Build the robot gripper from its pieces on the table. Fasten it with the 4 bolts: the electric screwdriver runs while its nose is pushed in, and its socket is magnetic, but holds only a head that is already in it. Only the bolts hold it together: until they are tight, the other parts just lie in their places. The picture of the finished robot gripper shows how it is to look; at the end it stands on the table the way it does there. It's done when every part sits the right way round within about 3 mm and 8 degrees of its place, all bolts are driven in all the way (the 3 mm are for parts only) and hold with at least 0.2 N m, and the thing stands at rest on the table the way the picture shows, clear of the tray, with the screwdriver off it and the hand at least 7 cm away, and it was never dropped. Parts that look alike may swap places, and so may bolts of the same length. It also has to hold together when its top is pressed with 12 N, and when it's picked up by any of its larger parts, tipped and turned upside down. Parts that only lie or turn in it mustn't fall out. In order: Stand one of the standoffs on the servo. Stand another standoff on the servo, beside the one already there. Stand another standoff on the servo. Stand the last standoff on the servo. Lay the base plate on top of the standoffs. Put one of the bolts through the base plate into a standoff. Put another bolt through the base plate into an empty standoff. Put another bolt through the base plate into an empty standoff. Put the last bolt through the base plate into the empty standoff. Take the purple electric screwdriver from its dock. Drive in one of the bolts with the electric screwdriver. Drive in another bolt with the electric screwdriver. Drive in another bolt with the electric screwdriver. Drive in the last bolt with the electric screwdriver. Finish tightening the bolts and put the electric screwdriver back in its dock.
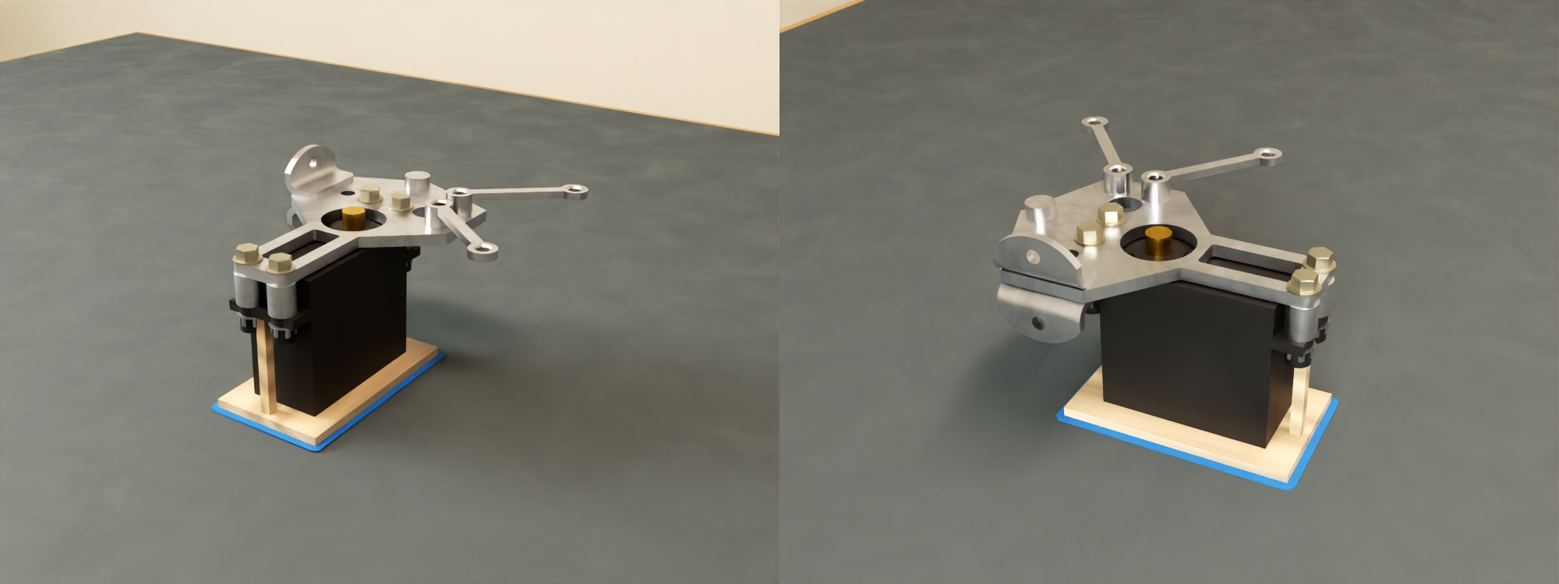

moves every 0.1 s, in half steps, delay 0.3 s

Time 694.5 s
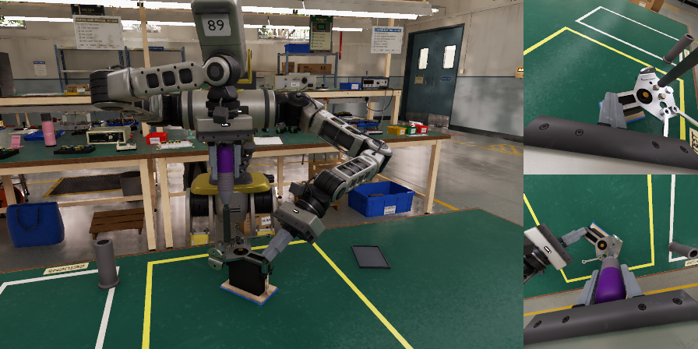C516 R479552426500600501404500472036e412507451 L500594412432560457447500585000e581557493

hold
hold
hold
hold
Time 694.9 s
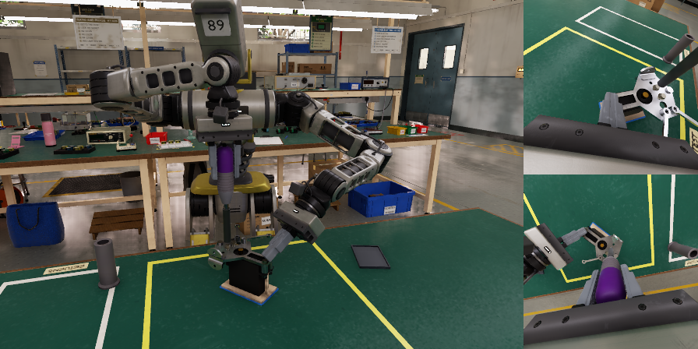C516 R479552426500600501404500472036e412507451 L500594412432560457447500585000e581557493

hold
hold
hold
hold
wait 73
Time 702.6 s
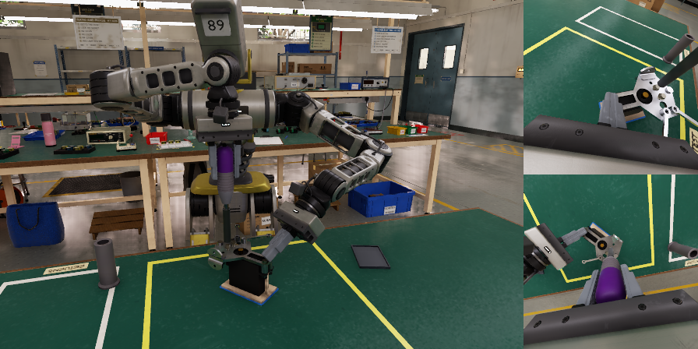C516 R479552426500600501404500472036e412507451 L500594412432560457447500585000e581557493

hold
hold
hold
hold
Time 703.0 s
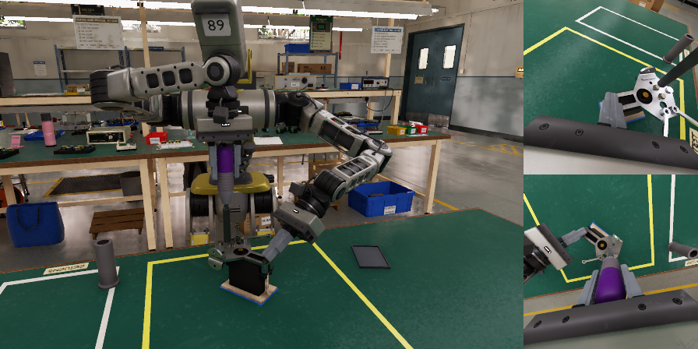C516 R479552426500600501404500472036e412507451 L500594412432560457447500585000e581557493

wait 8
R501500498
R504504498
R505508496
R504510498
R501510498
R500510500
R500510500
